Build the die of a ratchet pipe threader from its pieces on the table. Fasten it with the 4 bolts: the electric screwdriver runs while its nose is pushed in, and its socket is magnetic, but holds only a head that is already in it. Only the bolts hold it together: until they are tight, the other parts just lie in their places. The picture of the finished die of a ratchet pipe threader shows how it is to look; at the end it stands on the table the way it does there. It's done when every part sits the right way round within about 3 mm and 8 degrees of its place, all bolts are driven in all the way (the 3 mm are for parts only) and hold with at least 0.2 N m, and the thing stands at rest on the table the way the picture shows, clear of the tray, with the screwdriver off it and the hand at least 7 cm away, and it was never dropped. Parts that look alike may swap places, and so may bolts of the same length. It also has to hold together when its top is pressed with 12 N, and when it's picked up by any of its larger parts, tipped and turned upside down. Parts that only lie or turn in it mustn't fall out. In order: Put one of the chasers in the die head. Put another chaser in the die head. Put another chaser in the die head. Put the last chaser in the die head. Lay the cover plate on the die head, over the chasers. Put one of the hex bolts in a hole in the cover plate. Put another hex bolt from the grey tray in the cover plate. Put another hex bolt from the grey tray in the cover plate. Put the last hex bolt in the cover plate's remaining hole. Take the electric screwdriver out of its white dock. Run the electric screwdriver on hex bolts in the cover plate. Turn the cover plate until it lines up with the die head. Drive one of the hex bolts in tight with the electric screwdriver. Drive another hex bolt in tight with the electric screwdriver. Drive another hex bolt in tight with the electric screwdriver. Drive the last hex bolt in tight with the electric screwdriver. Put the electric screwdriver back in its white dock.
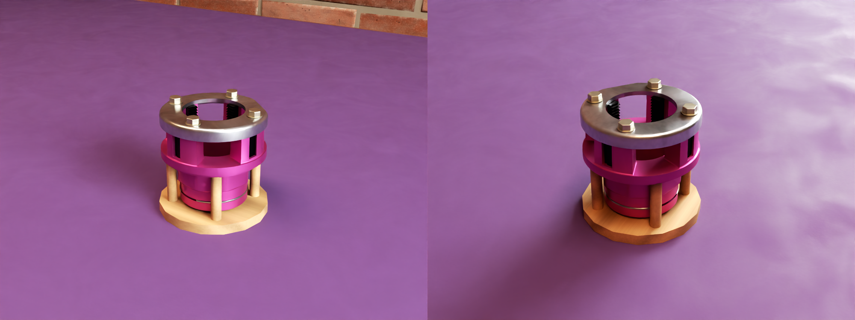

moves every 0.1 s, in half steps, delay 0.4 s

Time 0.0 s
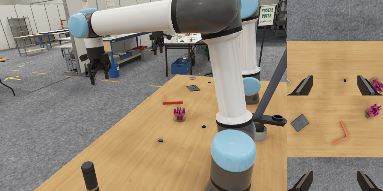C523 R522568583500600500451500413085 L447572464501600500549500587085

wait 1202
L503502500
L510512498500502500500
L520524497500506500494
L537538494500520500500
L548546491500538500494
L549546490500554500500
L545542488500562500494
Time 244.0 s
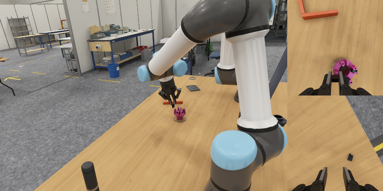C523 R665629642499600497592502540033 L534623505522596515593484468013

R504518504
hold
hold
hold
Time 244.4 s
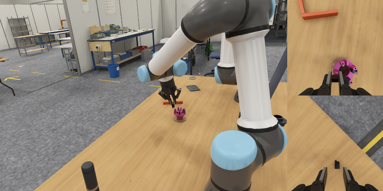C523 R672636647501600500597500525033 L534623505522596515593484468013

hold
hold
hold
hold
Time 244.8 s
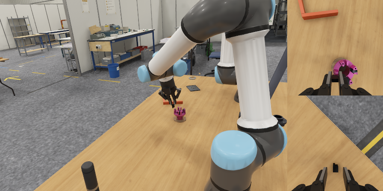C523 R672637648501600500597499526033 L534623505522596515593484468013

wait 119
R500502500500500500496 L500502500
R503504500 L500506497500500503500
R503508500 L503508497
R501510499500502500500 L504508499
R501508499 L504508499
R500506500 L504504499
R500508500 L506502497
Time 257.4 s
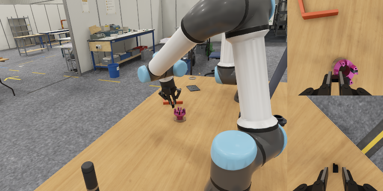C523 R672638648501600500597499526029 L534624504521597515594485468013

R500510500 L506500497
R501510499 L504500499
R501508499500502500500 L504502499
R500508500 L504504499
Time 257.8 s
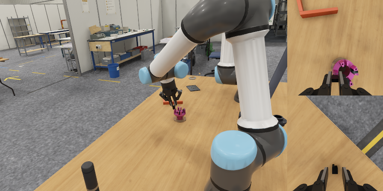C523 R672640647501600500597499525029 L535625504521597515594485468013

R500508500 L503506500
R500510500 L500508500
R500508500 L500510500
R500508500 L500512500501500501500
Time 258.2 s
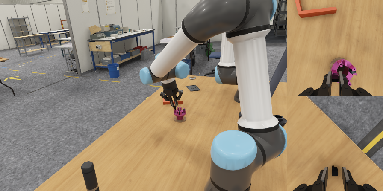C523 R673642647501600500597499524029 L536626504521597515594485468013

R500506500 L503512500
R500508500 L503510500501500501500
R500508500 L501508501
R500508500500500500480 L501508501501500501500
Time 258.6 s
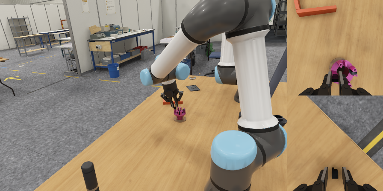C523 R672644647501600500597499524029 L536628504521597515594485468013

hold
L500502500
R501500501500500500494 L499504501500500500500
L496504501
